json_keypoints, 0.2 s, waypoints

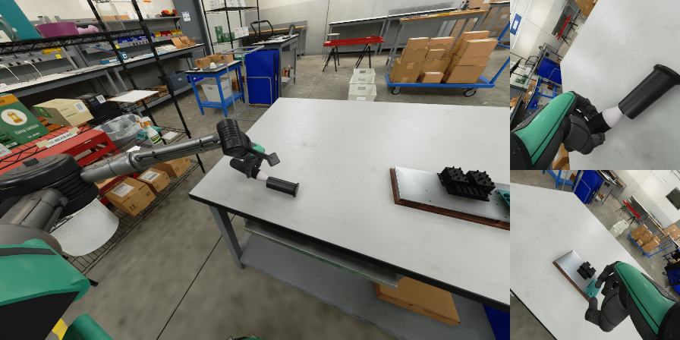R 497 -334 287, 0 0 -100, 97 24 0, 10, tips 18 30 106, 17 65 108, 6 43 74, -10 41 66, -22 39 59. L 568 268 55, 2 23 -97, -100 8 0, 29, tips 14 -25 124, 20 -68 125, 4 -69 125, -13 -68 122, -28 -65 110. Base. Head 26 28. Camera 195 41 433, 65 38 -65, 42 -90 -11
{"right": {"points": [497.5, -334.0, 407.2, 482.9, -338.0, 287.3, 511.7, -330.8, 287.2], "thumb": [17.5, 29.6, 106.0], "index": [17.5, 65.1, 108.3], "middle": [6.3, 43.5, 74.1], "ring": [-10.4, 40.6, 65.6], "little": [-21.5, 39.1, 59.4]}, "left": {"points": [565.7, 240.7, 171.4, 543.3, 270.5, 54.8, 591.9, 266.5, 54.6], "thumb": [14.4, -24.5, 124.2], "index": [19.8, -68.0, 125.2], "middle": [3.7, -68.6, 125.1], "ring": [-12.7, -68.0, 121.6], "little": [-27.6, -65.2, 109.5]}, "base": [0.0, 0.0, 0.000], "head": [0.448, 0.484]}

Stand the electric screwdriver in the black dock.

{"right": {"points": [496.5, -335.3, 407.1, 482.3, -339.1, 287.2, 510.6, -331.9, 287.1], "thumb": [17.5, 29.7, 106.0], "index": [17.6, 64.2, 108.2], "middle": [6.3, 43.5, 74.3], "ring": [-10.4, 40.6, 65.1], "little": [-21.5, 39.1, 59.0]}, "left": {"points": [568.3, 223.4, 187.4, 555.6, 261.5, 73.1, 589.8, 257.7, 73.1], "thumb": [18.6, -64.5, 107.2], "index": [19.8, -45.7, 117.3], "middle": [4.6, -57.4, 120.8], "ring": [-11.6, -61.7, 120.0], "little": [-27.6, -63.8, 109.4]}, "base": [-0.1, -0.1, 0.000]}
